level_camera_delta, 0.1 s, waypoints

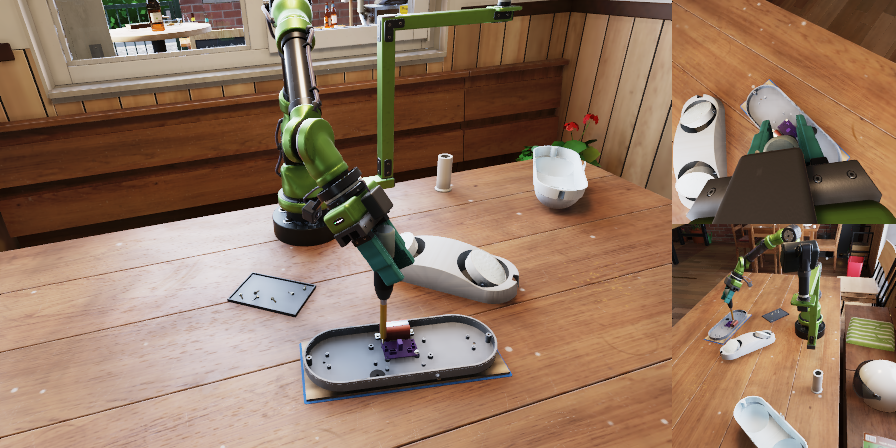R 71 378 546, 54 79 -28, -46 0 -89, 35. Camera 556, -2 49 87, 100 5 0

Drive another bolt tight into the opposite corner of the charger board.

R500499501501500500465
